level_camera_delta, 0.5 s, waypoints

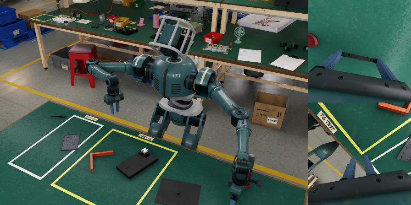R -245 1031 1546, 0 100 0, -81 0 -59, 24. L 374 1151 971, 0 100 0, -52 0 -85, 98. Base. Camera 1202, 0 53 85, 100 1 0

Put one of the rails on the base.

R553490452487542459500 L415463574518499531490 B500500500
